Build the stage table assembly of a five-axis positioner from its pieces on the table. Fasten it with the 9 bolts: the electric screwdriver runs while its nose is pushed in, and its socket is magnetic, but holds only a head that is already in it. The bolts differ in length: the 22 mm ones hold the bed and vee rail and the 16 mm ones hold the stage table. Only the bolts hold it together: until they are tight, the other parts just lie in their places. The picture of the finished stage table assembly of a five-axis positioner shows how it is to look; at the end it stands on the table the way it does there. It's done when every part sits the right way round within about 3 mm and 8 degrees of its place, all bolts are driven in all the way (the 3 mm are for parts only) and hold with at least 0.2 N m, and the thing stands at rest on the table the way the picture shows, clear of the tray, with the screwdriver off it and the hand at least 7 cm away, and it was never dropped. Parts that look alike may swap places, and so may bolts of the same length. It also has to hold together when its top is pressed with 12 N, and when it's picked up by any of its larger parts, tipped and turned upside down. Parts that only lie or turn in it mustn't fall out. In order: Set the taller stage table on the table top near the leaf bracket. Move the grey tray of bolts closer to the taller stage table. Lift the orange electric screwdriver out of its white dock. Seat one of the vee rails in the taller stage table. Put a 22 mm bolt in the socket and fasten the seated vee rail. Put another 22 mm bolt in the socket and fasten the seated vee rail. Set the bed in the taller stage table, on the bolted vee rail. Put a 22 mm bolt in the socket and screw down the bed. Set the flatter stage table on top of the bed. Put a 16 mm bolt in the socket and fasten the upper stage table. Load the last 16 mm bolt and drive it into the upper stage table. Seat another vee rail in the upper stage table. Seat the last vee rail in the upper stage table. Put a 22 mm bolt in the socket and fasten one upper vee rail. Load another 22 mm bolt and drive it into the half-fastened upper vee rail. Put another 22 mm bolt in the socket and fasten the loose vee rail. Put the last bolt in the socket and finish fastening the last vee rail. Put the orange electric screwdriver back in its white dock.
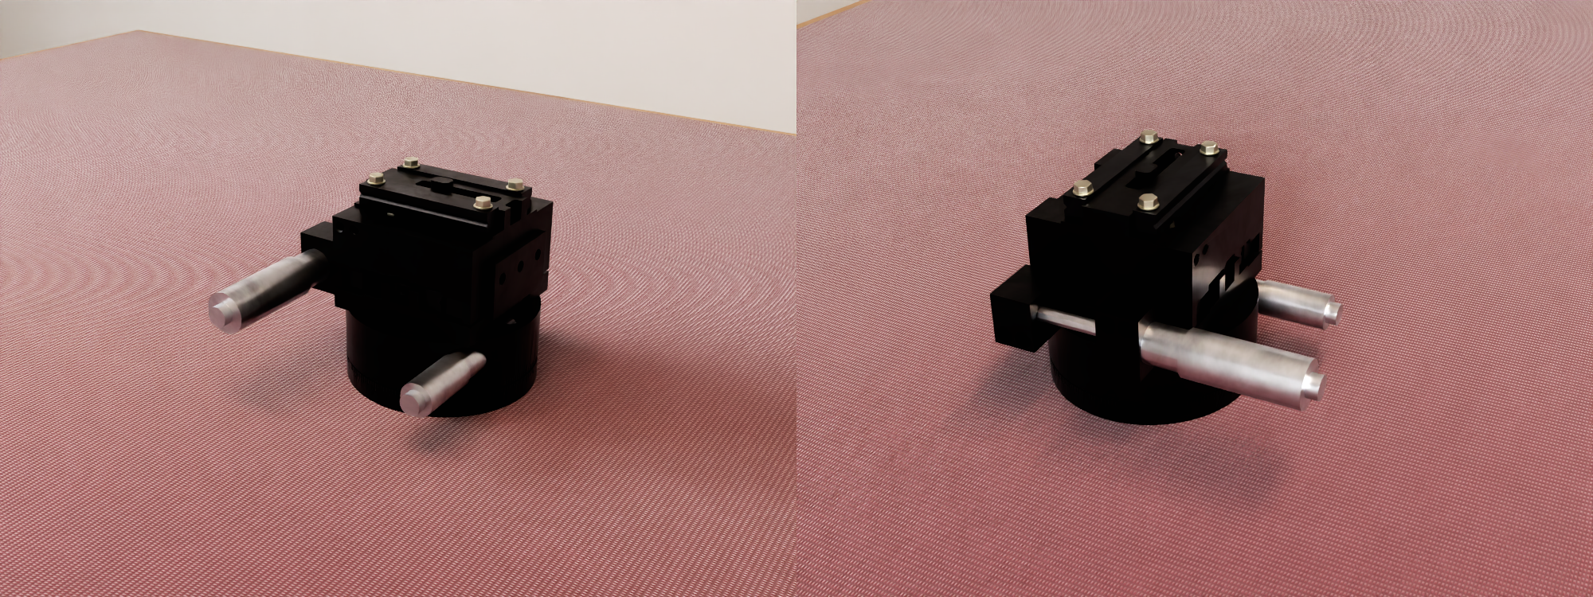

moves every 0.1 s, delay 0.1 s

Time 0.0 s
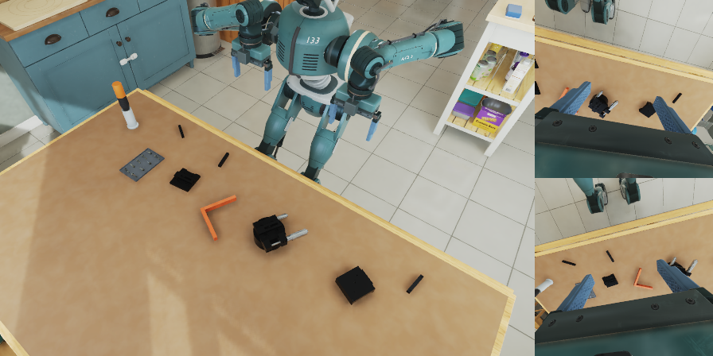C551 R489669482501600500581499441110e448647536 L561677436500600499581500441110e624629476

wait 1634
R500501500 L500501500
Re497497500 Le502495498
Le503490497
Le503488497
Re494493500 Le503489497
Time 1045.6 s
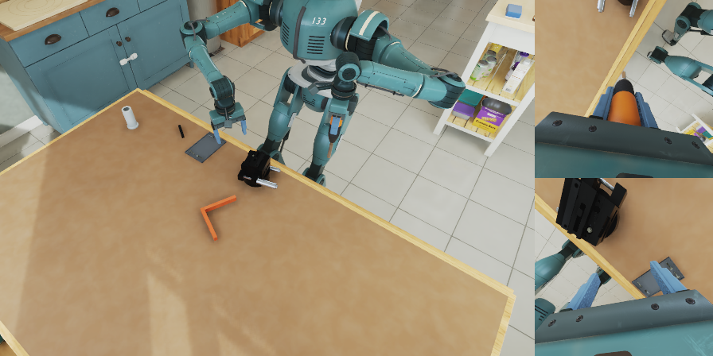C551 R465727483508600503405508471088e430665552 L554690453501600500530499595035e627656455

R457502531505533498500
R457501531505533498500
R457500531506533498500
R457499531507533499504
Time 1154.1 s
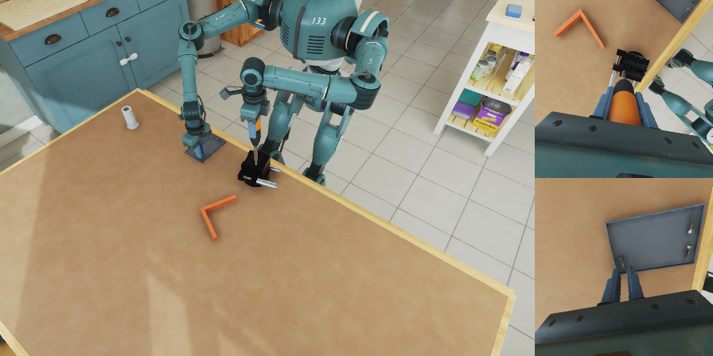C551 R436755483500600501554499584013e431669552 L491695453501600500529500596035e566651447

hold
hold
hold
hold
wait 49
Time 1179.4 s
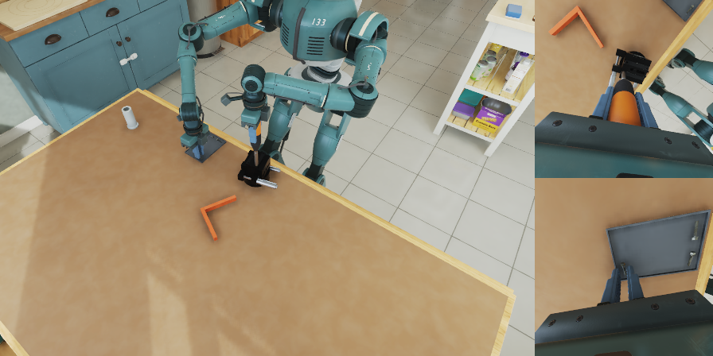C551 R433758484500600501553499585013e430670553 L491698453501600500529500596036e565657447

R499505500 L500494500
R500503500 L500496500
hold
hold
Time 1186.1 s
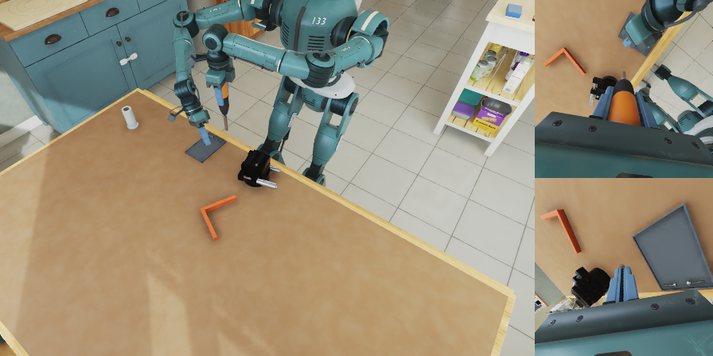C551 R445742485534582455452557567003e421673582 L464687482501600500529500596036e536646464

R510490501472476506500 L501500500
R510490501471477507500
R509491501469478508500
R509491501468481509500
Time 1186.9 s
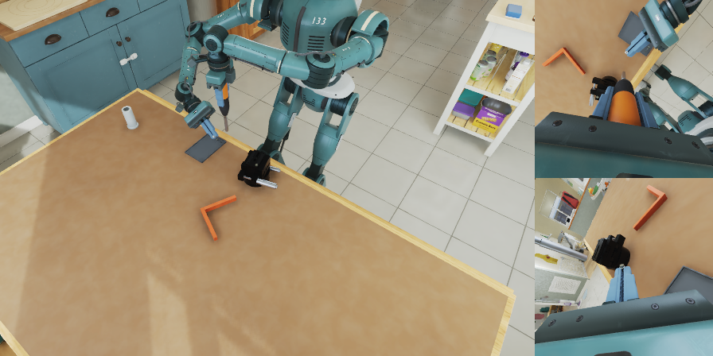C551 R453733487559539429423555467003e428692598 L464688482501600500529499596036e536646464

R511490500466491512500
R511490499468492511500
R510492497473494509500
R510494494481496507500
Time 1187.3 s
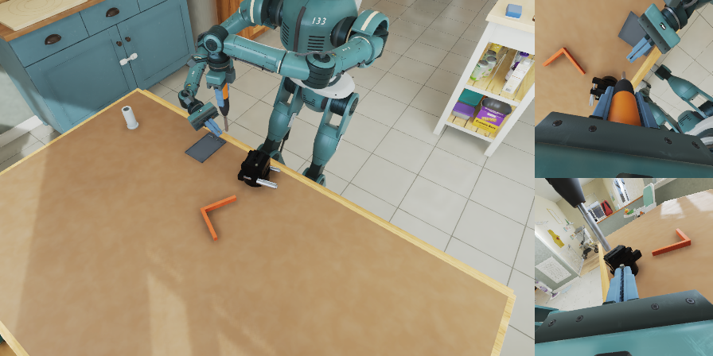C551 R458729487565512425424518437003e436705599 L464688482501600500529499596036e536646464

R510495492489497504500
R508496492
R506497494
R505498496
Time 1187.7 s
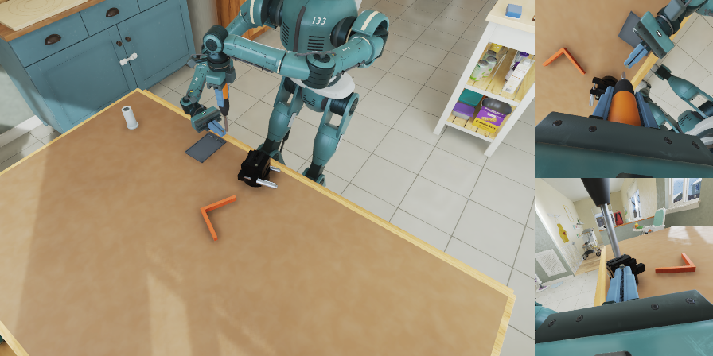C551 R462727484568502426426500432003e440710595 L464688482501600500529500596036e536646464

R504499497
R502499498
hold
hold
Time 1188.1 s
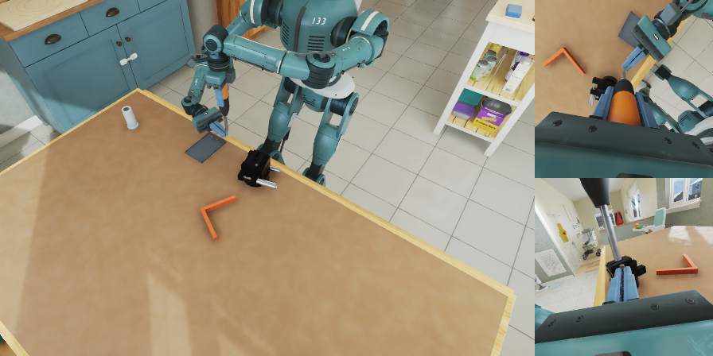C551 R463726482568502426426500432003e440710594 L464688482501600500529499596036e536646464

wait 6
R500500500499500500500
hold
hold
hold
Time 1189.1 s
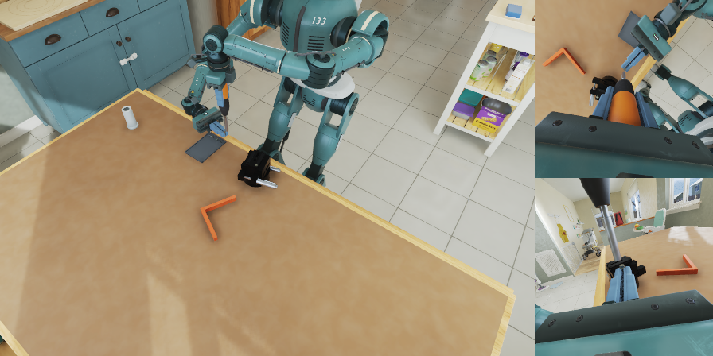C551 R463726483568501426426500432003e441710594 L464688482501600500529499596036e536646464

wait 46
L499499500
L497499501
L495499502
L495500502
L496501502
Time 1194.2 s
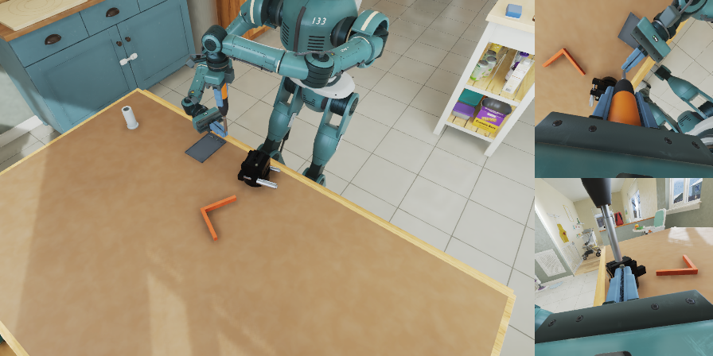C551 R463726482568501426426500432003e441710594 L463688483501600500529499596036e535646465

L498502501
L500501500
L501501500
L500501500
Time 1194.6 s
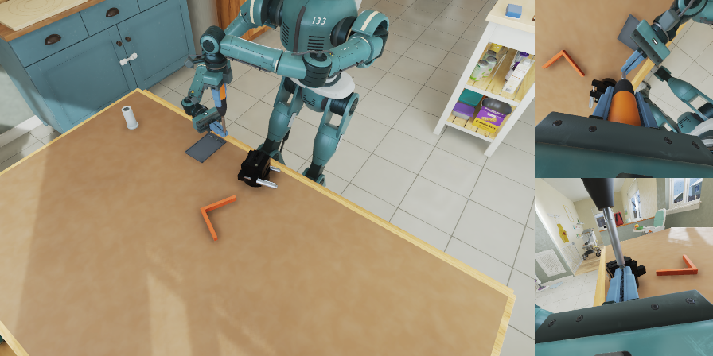C551 R463726482568501426426500432003e441710594 L462689483501600500530499596036e534647466

L500501500
L500501500500496500500
R500499500 L501501500500481500500
L501501500500468500500
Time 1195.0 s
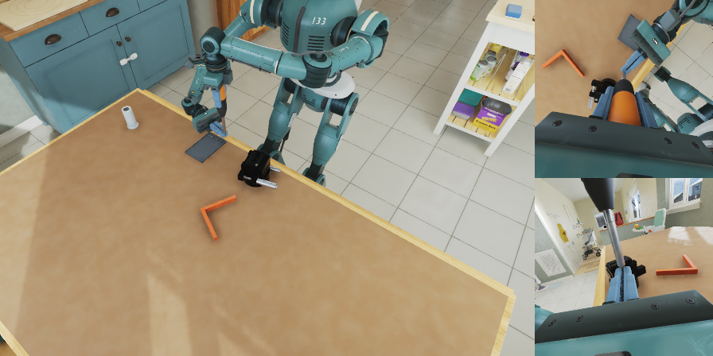C551 R463727483568502426426500432003e441710594 L462690483501600500527499596036e534647466

L501500500500462500500
L500500501500461499500
L500500501500461499500
L499500501500461500500
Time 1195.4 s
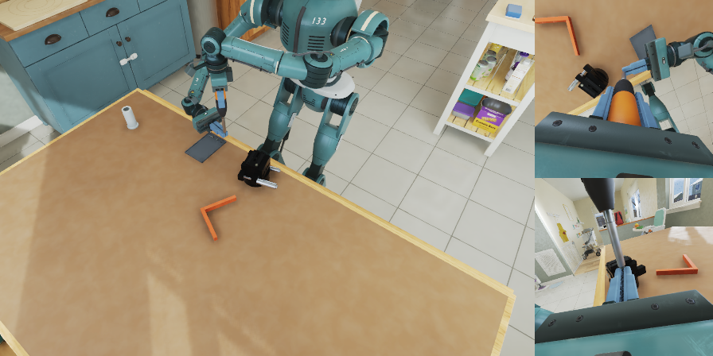C551 R463726483568502427427500432003e441710594 L462690483501600501467499595036e534647466

L500499500500461500500
L500498499500461500500
L500499499500461500500
L500499499500465500500
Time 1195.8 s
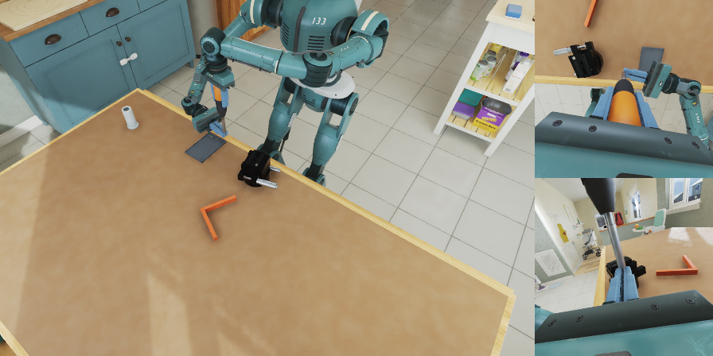C551 R463726482568501426426500432000e441710594 L462690483500600501425499566035e535646466

L500500500500483500500
L500501500500500500500
hold
hold
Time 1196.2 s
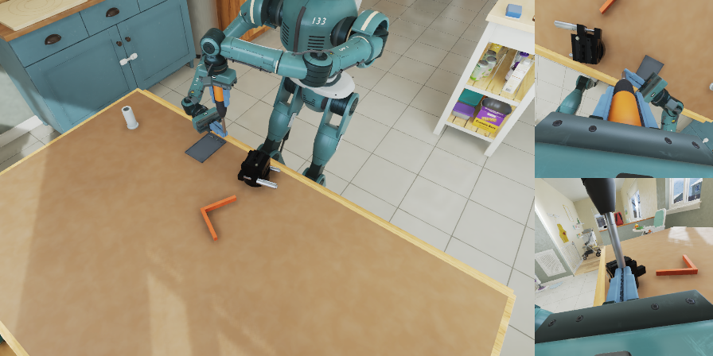C551 R463726482568502426426500432003e441710594 L462690482500600502410499543035e535646466

hold
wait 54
R500499500500500500514
R500499500500500500510
hold
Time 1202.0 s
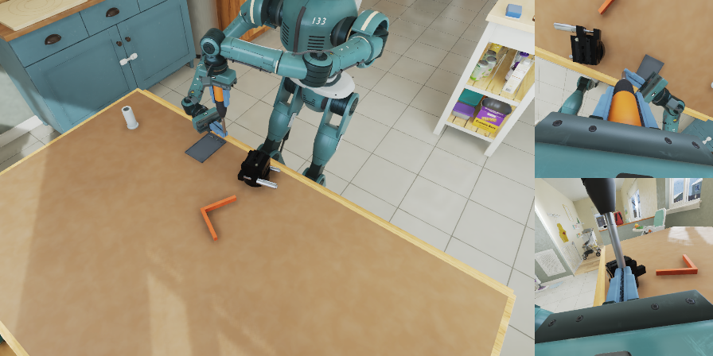C551 R463726482568502426426500432006e440710594 L462690482500600502410499544035e535646466

R500500500
hold
L500498501
R499501502
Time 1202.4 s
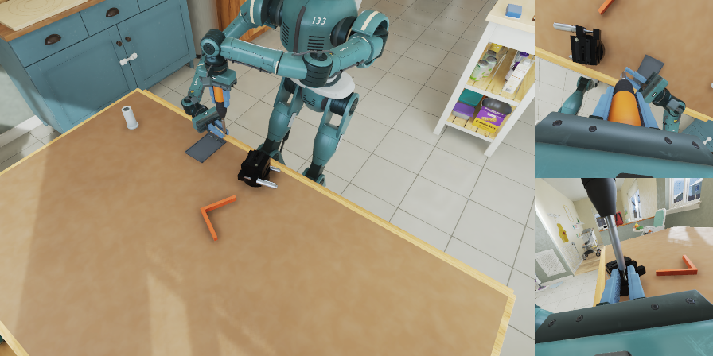C551 R463726482568502426426500432013e440710594 L462691482500600502410499544035e535647466

R495500507
R489500514501500500500
R485501519508502497500
R484504520517504494500 L501498500500501500500
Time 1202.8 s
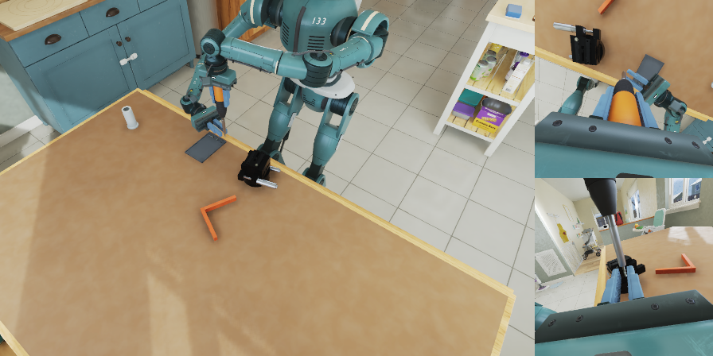C551 R460726485568502426426500432013e440709597 L462691483500600502410499544035e535647466

R490507516526505490500 L504497498500505500500
R496509510532507487500e480469510 L509497496500510500500
R499510506534508487500 L517498493500518500500
R498510506535510487500 L524499490500526500500
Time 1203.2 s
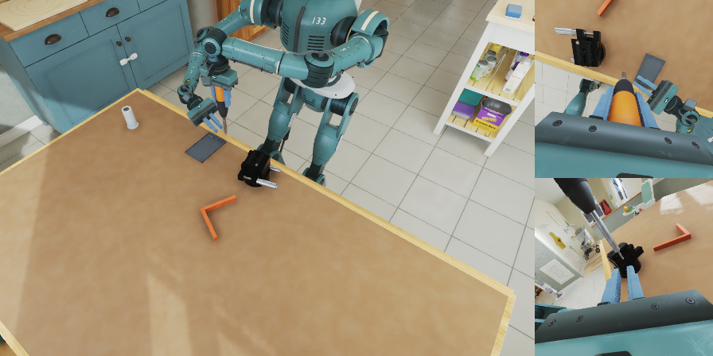C551 R456729492563520425424534444013e433699604 L463690482500600502414499551035e536646464

R499510506535512487500 L529500487500533500500
R499510507533514487500 L532500486500536500500
R498510507533517488500 L533501486500537500500
R498510507532518489500 L532502486500537499500
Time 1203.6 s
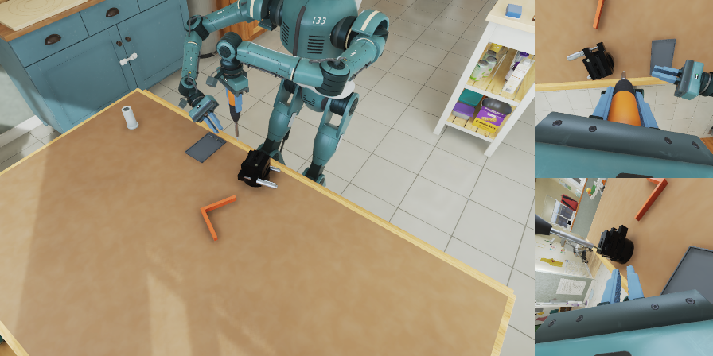C551 R455734495556548433429570491013e425684603 L477690476500600501452499587035e551648454

R499510507531520490500 L531502486500537499500
R499511507531522491500 L530501487500535500500
R499510506530524492500 L526501488500530500500
R500510506528526493500 L521501490500525499500
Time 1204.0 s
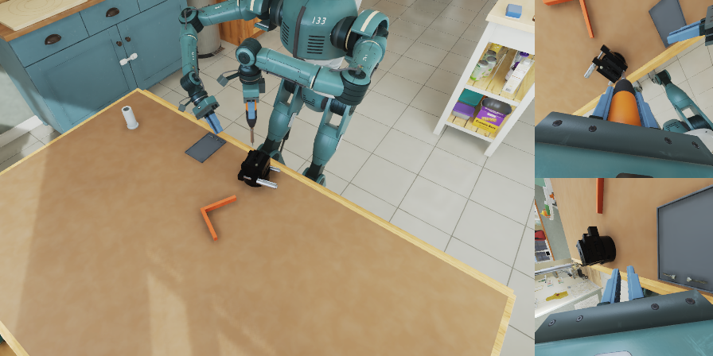C551 R455738497547568443442572538013e422677599 L489692471501600500498500600035e561650449

R499511506527528495500 L515502493500518499500
R498511507526529496500 L510503495500512500500
R499510507525530497500 L506504497500507500500
R499510507524531499500 L503504500
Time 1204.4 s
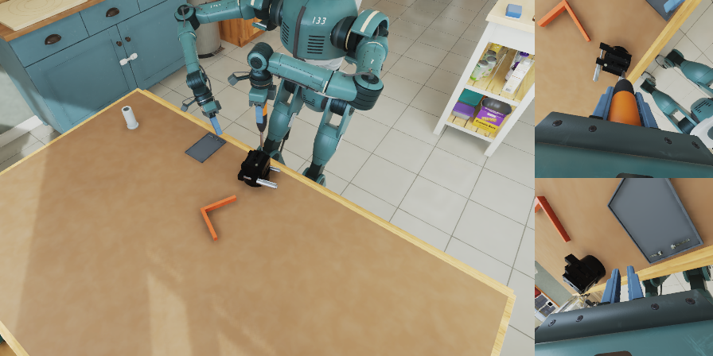C551 R454743500533585458472551581013e420671592 L496693468501600500526500596035e568651447

R499510506522532500500 L501503500
R500510506520533502500 L501502500500500500500
R499510506518534504500
R499510506517534505500e503500474 L500499500
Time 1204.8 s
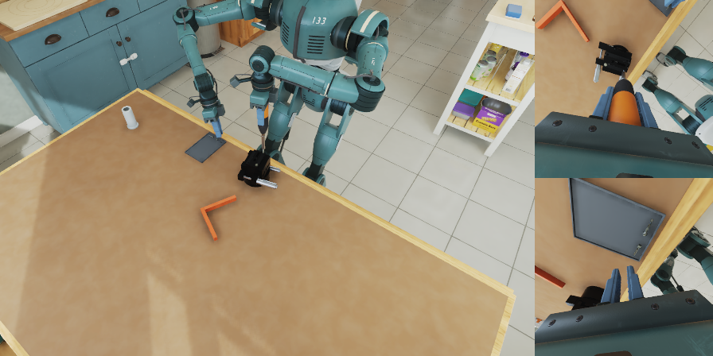C551 R453747502517596477515520597013e421670583 L497695467501600500529500596035e569652446

R499510506515530505500
R499508505512525505500
R500506503509518503500
R500506502506512502500
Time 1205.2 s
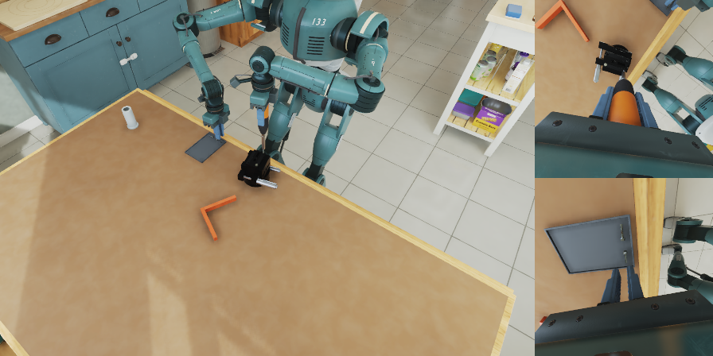C551 R452752505503600495556503583013e422671573 L497695467501600500529500596035e569653446

R501506501503507501500
R500505501502503501500
R500504501
R500502501500500500500
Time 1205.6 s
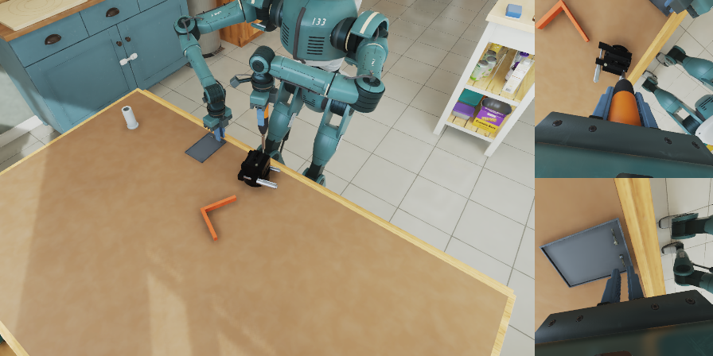C551 R452754506500600501566499576013e423672570 L497695467501600500529500596035e569653446

R500501500
R500500500
hold
hold
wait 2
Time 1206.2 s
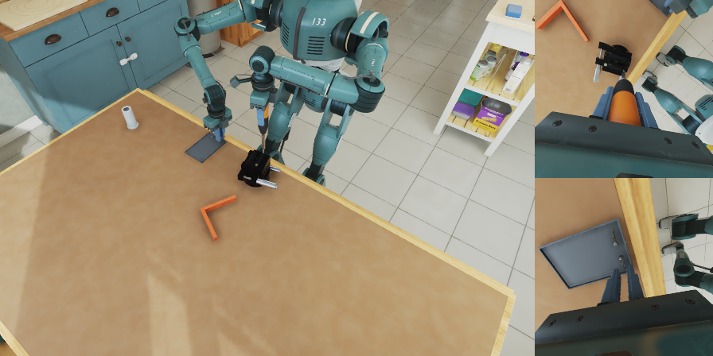C551 R453755506500600501566499576013e424673570 L497695467501600500529500596035e569653446

hold
hold
hold
hold
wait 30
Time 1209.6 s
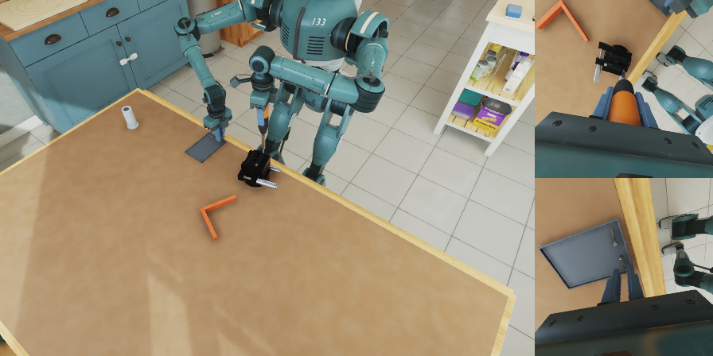C551 R453755506500600501566499576013e424673570 L497695467501600500529500596035e569653446

hold
hold
hold
hold
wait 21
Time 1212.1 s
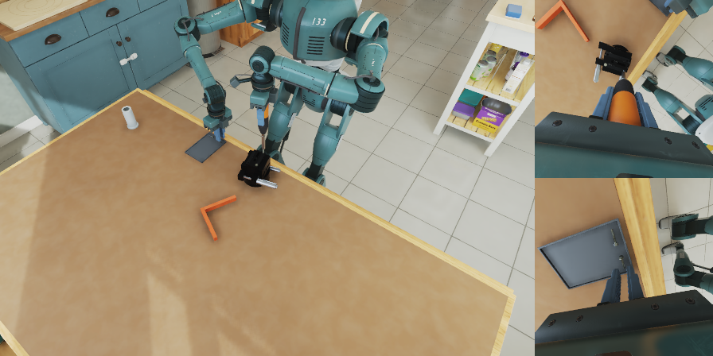C551 R453755506500600501566499576013e424673570 L497695467501600500529500596035e569653446

hold
hold
hold
hold
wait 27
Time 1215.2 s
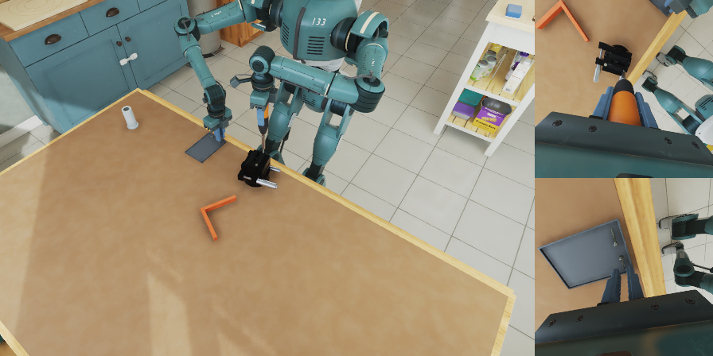C551 R453755506500600501566499576013e424673570 L497695467501600500529500596035e569653446

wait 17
L500499501
L500500501
L500501501
L500502500
L500502500
L500502500
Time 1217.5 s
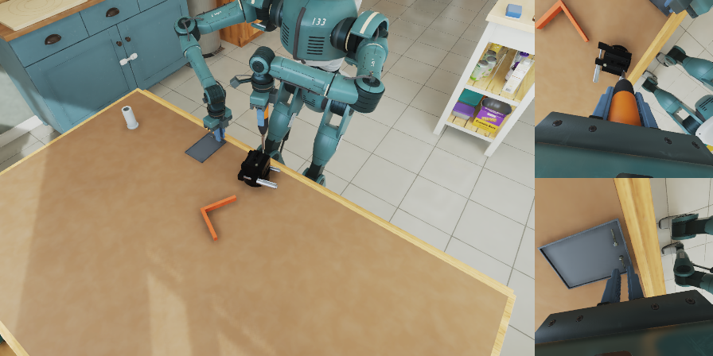C551 R453755506500600501566499576013e424673570 L497696468501600500529500596035e569653446

L500503500
L500504500
L500504500
L500504500
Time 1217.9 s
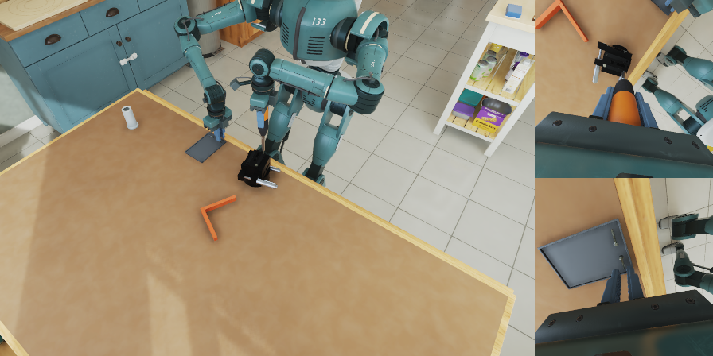C551 R453755506500600501566499576013e424673570 L497698468501600500529500596035e569654446

L500504500
L500504500
L500504500
L500499500
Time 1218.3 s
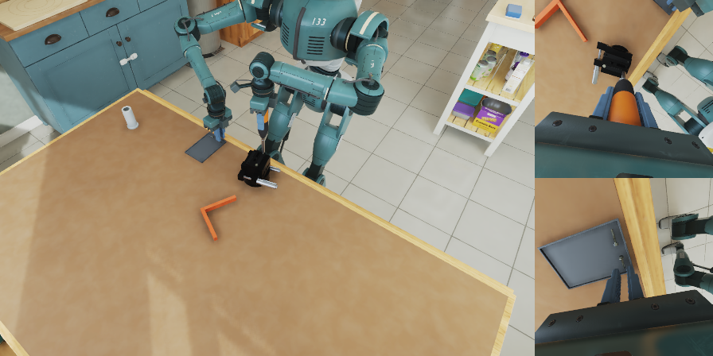C551 R453755506500600501566499576013e424673570 L497700467501600500529500596035e569655446

hold
hold
hold
hold
hold
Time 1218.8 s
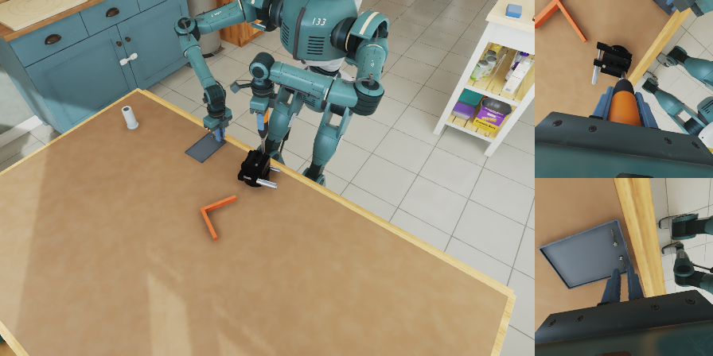C551 R453755506500600501566499576013e424673570 L497700467501600500529500596035e569655446

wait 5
L500501500
L500503500
L500505500
L500506500
hold
hold
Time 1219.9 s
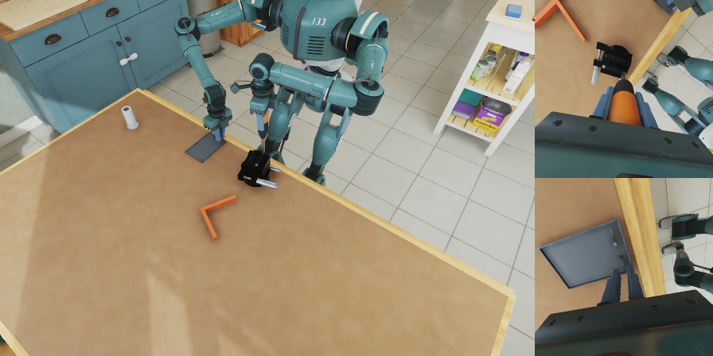C551 R453755506500600501566499576013e424673570 L497701468501600500529500596035e569656446

L500505499
hold
L501505500
hold
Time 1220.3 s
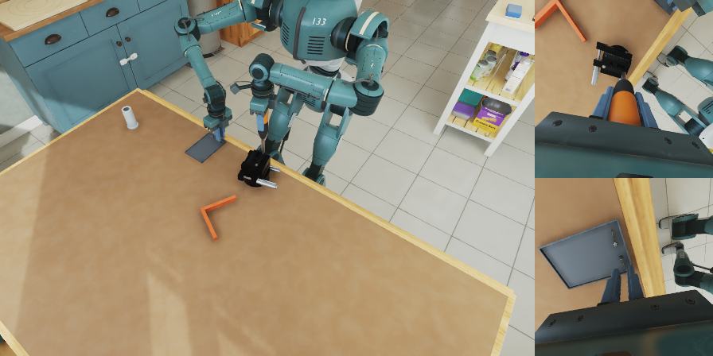C551 R453755506500600501566499576013e424673570 L497701468501600500529500596035e569656446

L500505500
L500505500
L500506500
hold
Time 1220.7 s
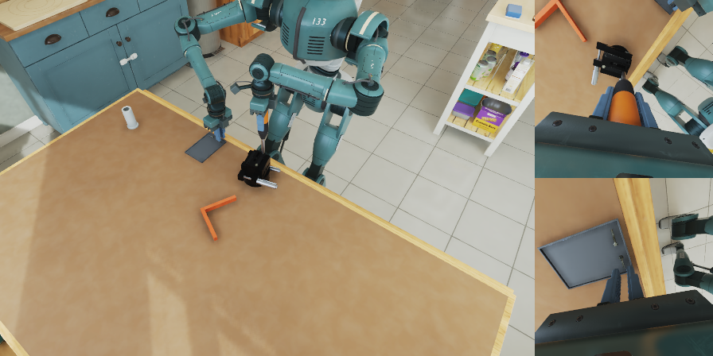C551 R453755506500600501565499576013e424673570 L497701468501600500529500596035e569656446

hold
L500505499
hold
L500505500
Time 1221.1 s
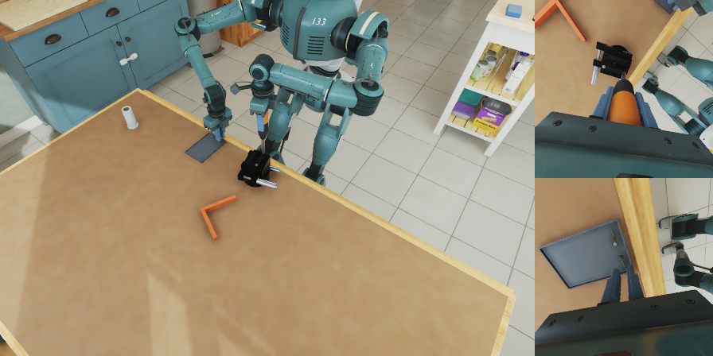C551 R453755506500600501565499576013e424673570 L497701468501600500529500596035e569656446

L500506500
hold
hold
hold
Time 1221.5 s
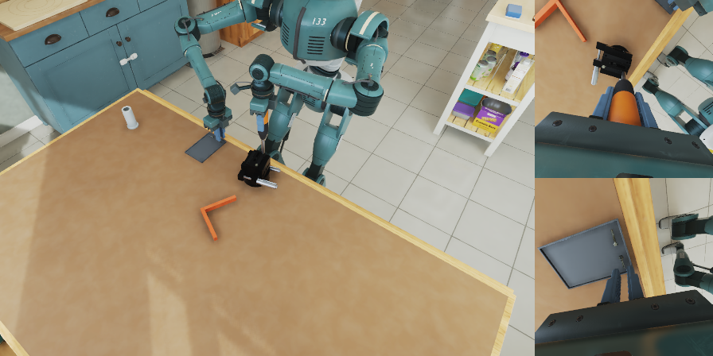C551 R453755506500600501566499576013e424673570 L497701468502600500529500596035e569656446

hold
hold
hold
hold
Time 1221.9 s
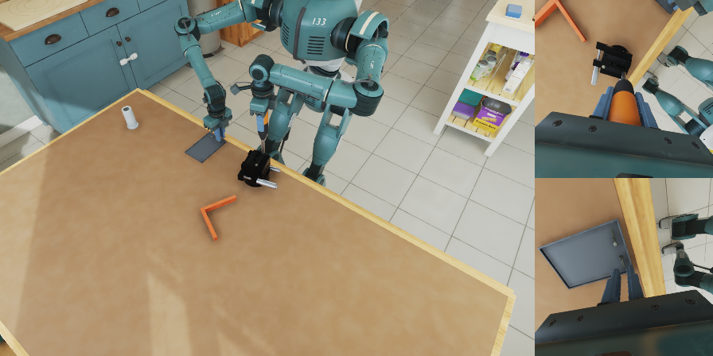C551 R453755506500600501566499576013e424673570 L497702468502600500529500596035e569656446

L500506500
hold
hold
hold
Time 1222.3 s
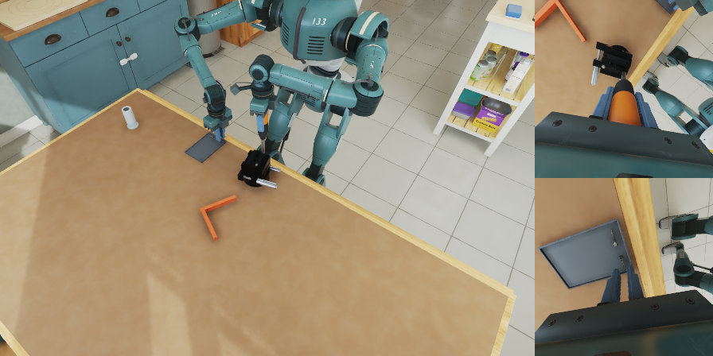C551 R453755506500600501566499576013e424673570 L497702468502600499529500596035e569656446

hold
hold
hold
hold
